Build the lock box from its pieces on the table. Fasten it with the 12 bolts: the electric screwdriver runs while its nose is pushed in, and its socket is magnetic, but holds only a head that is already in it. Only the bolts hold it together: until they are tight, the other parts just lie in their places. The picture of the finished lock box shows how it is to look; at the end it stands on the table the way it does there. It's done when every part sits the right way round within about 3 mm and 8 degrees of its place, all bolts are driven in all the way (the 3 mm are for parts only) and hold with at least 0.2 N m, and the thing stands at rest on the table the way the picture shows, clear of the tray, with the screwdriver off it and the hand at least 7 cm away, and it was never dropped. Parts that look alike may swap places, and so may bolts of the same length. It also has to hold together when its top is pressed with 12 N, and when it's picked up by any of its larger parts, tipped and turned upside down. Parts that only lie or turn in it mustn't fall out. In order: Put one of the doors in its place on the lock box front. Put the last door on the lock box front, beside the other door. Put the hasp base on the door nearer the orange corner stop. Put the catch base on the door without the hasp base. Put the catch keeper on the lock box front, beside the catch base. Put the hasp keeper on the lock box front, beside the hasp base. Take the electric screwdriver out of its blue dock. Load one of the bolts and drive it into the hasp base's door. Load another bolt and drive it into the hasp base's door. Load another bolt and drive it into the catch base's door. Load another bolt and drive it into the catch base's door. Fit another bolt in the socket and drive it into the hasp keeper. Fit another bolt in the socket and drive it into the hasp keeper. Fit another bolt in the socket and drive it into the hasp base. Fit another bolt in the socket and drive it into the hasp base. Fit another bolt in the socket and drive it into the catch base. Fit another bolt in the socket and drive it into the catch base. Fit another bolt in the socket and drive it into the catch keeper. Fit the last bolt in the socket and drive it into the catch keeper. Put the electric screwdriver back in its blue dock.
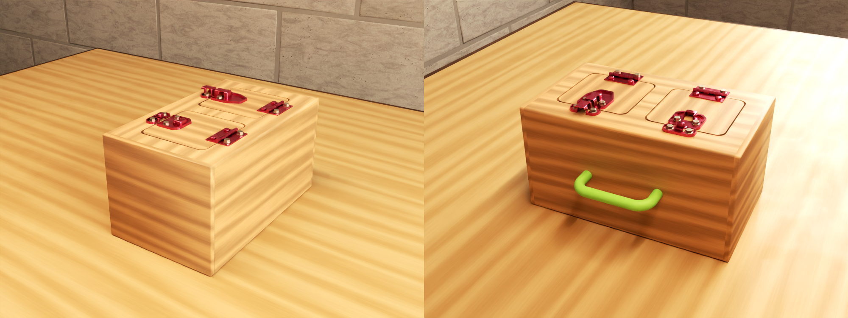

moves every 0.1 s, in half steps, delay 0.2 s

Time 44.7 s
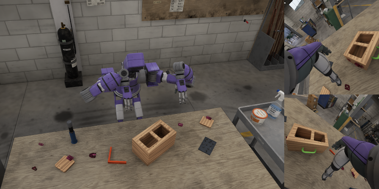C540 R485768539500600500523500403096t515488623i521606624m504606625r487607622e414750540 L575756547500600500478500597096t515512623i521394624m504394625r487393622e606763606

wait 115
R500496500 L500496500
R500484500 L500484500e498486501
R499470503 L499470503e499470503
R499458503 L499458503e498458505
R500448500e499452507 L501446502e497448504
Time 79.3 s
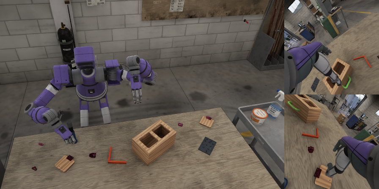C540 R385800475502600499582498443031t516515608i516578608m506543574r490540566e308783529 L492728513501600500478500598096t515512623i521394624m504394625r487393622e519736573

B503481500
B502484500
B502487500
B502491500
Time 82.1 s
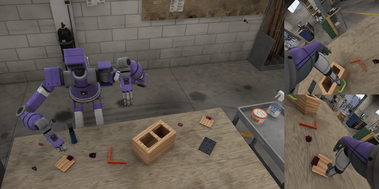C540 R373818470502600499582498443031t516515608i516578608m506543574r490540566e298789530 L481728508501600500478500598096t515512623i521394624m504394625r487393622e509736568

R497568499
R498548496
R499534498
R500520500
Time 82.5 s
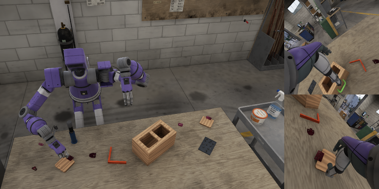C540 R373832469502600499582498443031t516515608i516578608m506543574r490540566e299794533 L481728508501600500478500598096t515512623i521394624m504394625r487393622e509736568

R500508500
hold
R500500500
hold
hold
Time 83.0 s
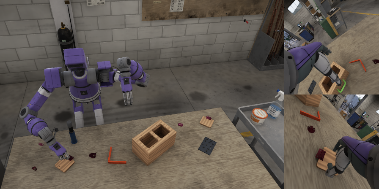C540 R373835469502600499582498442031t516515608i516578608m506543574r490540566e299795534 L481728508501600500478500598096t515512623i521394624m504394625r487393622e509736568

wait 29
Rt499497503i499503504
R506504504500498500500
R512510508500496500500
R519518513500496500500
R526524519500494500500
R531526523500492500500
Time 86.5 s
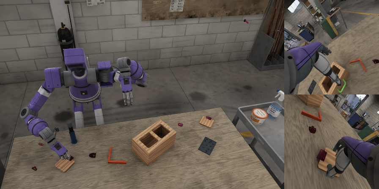C540 R376837471502600499583498444035t515512611i515581612m506543574r490540566e300796534 L481728508501600500478500598096t515512623i521394624m504394625r487393622e509736568

R530526521500494500500
R523526516500496500500
R514524511500496500500
R507522506
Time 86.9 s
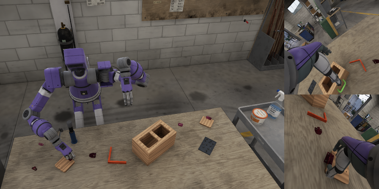C540 R382842475502600499585498448035t515512611i515581612m506543574r490540566e303799535 L481728508501600500478500598096t515512623i521394624m504394625r487393622e509736568

R501518502
R500512500
R500508500
hold
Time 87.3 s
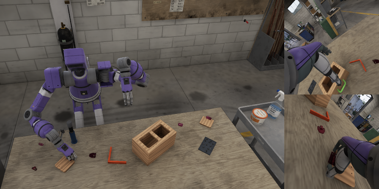C540 R382846476502600499586498449035t515512611i515581612m506543574r490540566e304800536 L481728508501600500478500598096t515512623i521394624m504394625r487393622e509736568

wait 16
Rt501506496i501494496
Rt502511496i502489496
Rt500503500i500498500
Rt500504499i500497499m500500497r500500498
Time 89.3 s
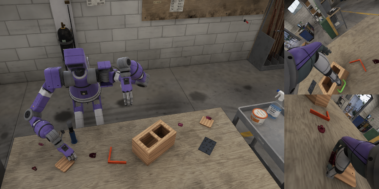C540 R382847476502600499586498449030t515515609i516578610m506543574r490540566e304801536 L481728508501600500478500598096t515512623i521394624m504394625r487393622e509736568

Rt500507499i501494498r500500497
Rt501509497i502491496m500500497
Rt501511496i502489495m500500497r500500497
Rt501508497i501494498m500500497r500500497
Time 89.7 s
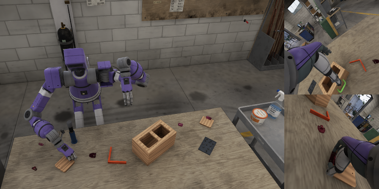C540 R382847476502600499586498449025t516519608i516574608m506544572r490540564e304800536 L481728508501600500478500598096t515512623i521394624m504394625r487393622e509736568

Rt501504499i500497499m500500497
Rm500500497r500501498
Rm500500499
Rr500501500
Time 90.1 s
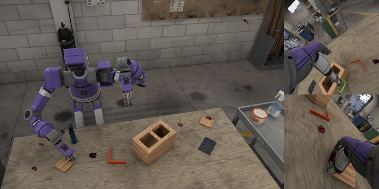C540 R382846476502600499586498449022t516521606i516573608m506544567r490541560e304800536 L481728508501600500478500598096t515512623i521394624m504394625r487393622e509736568

Rm500500501r500500501
Rm500500501
Rm500500501
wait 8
R500502500
R500498500
R500492500
R500484500t501504500i501496499m500500499r500500499
R500478500t501504499
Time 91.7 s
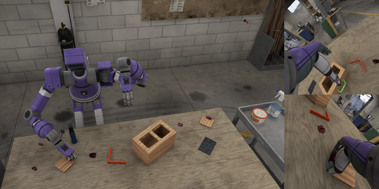C540 R382846476502600499586498449022t516521606i516573608m506544568r490541561e304800536 L481728508501600500478500598096t515512623i521394624m504394625r487393622e509736568

R502474499i501495499
R500476500m500500499
R500484500r500501499
R500492500
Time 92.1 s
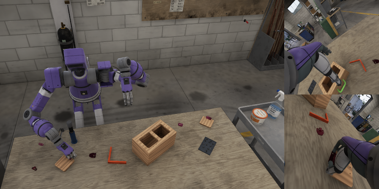C540 R382841476502600499586498449022t517521607i517572608m506544567r490541560e303799535 L481728508501600500478500598096t515512623i521394624m504394625r487393622e509736568

R499496498m500501499
hold
hold
hold
Rr500500499
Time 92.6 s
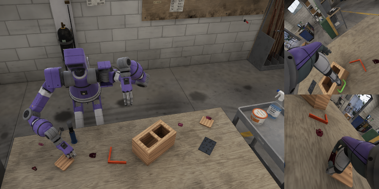C540 R382840475502600499586498449022t517521607i517572608m506545566r490542558e303799534 L481728508501600500478500598096t515512623i521394624m504394625r487393622e509736568

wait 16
R500496500m500500499
R500494500
R496488500500502500500i500496499
R492480502500506500500
R483472501500510500500i500497499
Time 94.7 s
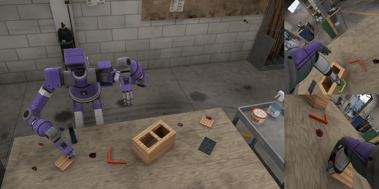C540 R382839476502600499586498449022t517521607i517572608m506545565r490542558e303798534 L481728508501600500478500598096t515512623i521394624m504394625r487393622e509736568

R475466503500514500500
R464460503500518500500
R458454504500522500500
R452450505500528500500m500500501
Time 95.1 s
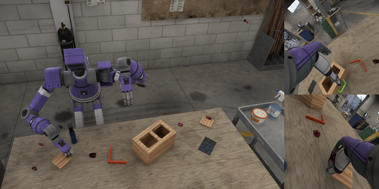C540 R378833476502600499581498441022t517521606i517573608m506545565r490542558e298795536 L481728508501600500478500598096t515512623i521394624m504394625r487393622e509736568

R445446506500530500500
R443448506501530502500
R441448505501532502500
R443450506500532500500
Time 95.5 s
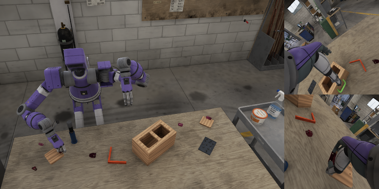C540 R367822477502600498567497426022t517521606i517573608m506545566r490542558e290789540 L481728508501600500478500598096t515512623i521394624m504394625r487393622e509736568

R444446504500530500500
R445448506500530500500
R443450505500532500500r500500501
R442456507503530501500
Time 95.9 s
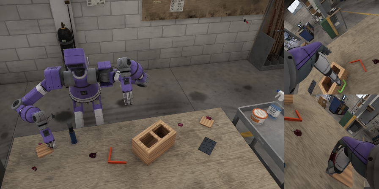C540 R354810478502600498548497412022t517521606i517573608m506545566r490542558e282781544 L481728508501600500478500598096t515512623i521394624m504394625r487393622e509736568

R439458506503530501500e464442523
R436466505500532500500
R433476507500532500500
R433482507500530500500e473448541
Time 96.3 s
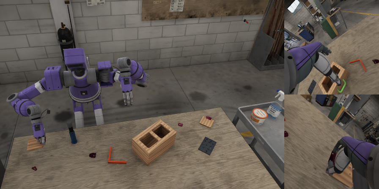C540 R341801479502600498525498403022t517521606i517573608m506545566r490542559e274768550 L481728508501600500478500598096t515512623i521394624m504394625r487393622e509736569

R432488505500528500500e488506541
R427496505501530502500
R421498506501532502500
R419498507501532502500
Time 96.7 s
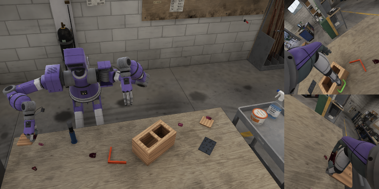C540 R326798481503600498503498400022t517521606i517573608m506545566r490542559e271767558 L481728508501600500478500598096t515512623i521394624m504394625r487393622e509736569

R420502508501532502500
R423502509501532502500
R422502508501532502500
R420502508501532502500
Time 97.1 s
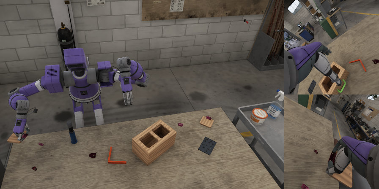C540 R309797482502600497479498402022t517521606i517573608m506545566r490542559e272777566 L481728508501600500478500598096t515512623i521394624m504394625r487393622e509736568

R422500508501530502500
R425500509501530502500
R425502509500532500500
R426502508500532500500
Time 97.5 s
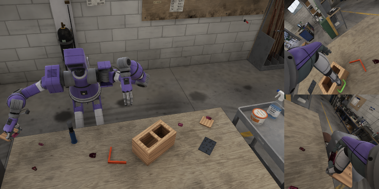C540 R292797484501600497457498410022t517521606i517573608m506545566r490542559e274782570 L481728508501600500478500598096t515512623i521394624m504394625r487393622e509736568

R424502507501532502500
R424500507501532502500
R424500507501532502500e497494504
R424500507501532502500
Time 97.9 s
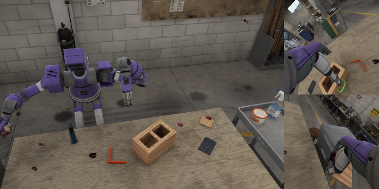C540 R276797485501600497437498422022t517521606i517573608m506545566r490542559e274783572 L481728508501600500478500598096t515512623i521394624m504394625r487393622e509736568

R423500509500532500500
R423500509500530500500
R424500507499530503500
R423498505499532503500
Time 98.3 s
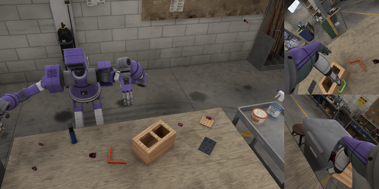C540 R259798487501600497420499440022t517521606i517573608m506545566r490542559e274782572 L481728508501600500478500598096t515512623i521394624m504394625r487393622e509736569

R424500507501532502500
R422500508501532502500e490476487
R423498505501530502500
R423498505498530501500
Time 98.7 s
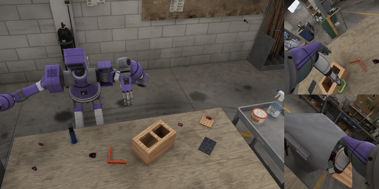C540 R242798489500600497408499460022t517521606i517573608m506545566r490542559e273779569 L481728508501600500478500598096t515512623i521394624m504394625r487393622e509736569

R423500505498532501500
R426502508501530502500
R428500507501530502500
R438500505499526503500
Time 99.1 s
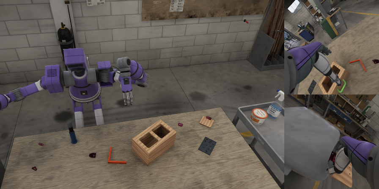C540 R225798490500600496402499482022t517521606i517573608m506545566r490542559e271773564 L481728508501600500478500598096t515512623i521394624m504394625r487393622e509736568

R451500503499520503500
R462502504500516500500
R477500502500510500500
R486498502501506502500
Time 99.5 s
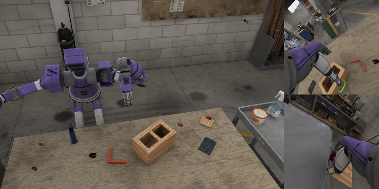C540 R213798491498600496400498500022t517521606i517573608m506545566r490542559e270766560 L481728508501600500478500598096t515512623i521394624m504394625r487393622e509736568

hold
hold
hold
hold
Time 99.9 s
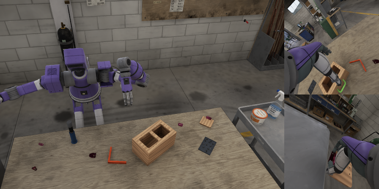C540 R210798491498600497400498504022t517521606i517573608m506545566r490542559e270765559 L481728508501600500478500598096t515512623i521394624m504394625r487393622e509736568

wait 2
B500501500
B500502501
B501504503
B502506504
B502508504
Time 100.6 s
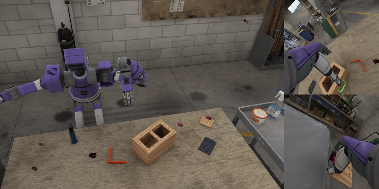C540 R211798491498600497400498504022t517521606i517573608m506545566r490542559e271765558 L482728509501600500478500597096t515512623i521394624m504394625r487393622e510736569

B502510505
B502512506
B502513507
B502515508
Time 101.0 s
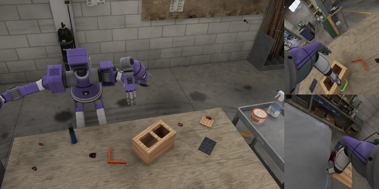C540 R217798488498600497400498502022t517521606i517573608m506545566r490542559e276765557 L487728510501600500476500597096t515512623i521394624m504394625r487393622e515736571

B503516509
B504518510
B504519511
B504521512
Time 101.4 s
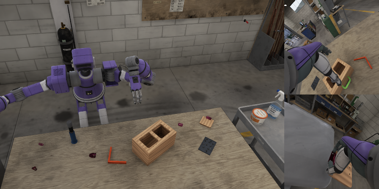C540 R228798484498600497400498499022t517521606i517573608m506545566r490542559e284765554 L497728513501600500474500596096t515512623i521394624m504394625r487393622e523736575

B504523513
B504525513
B504526514
B505527515
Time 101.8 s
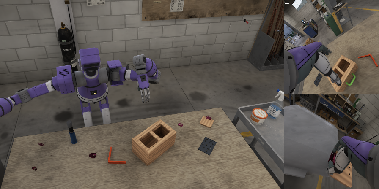C540 R242798478498600497400498496022t517521606i517573608m506545566r490542559e296765551 L510728518501600500470500595096t515512623i521394624m504394625r487393622e534736580

B505528516
B506530516
B506531517
B506532518
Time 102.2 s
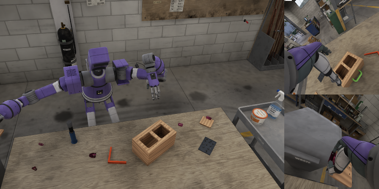C540 R261798472498600496400498491022t517521606i517573608m506545566r490542559e311765547 L527728524501600500466500594096t515512623i521394624m504394625r487393622e547736588

B506533519
B506534518
B506535519
B506535520
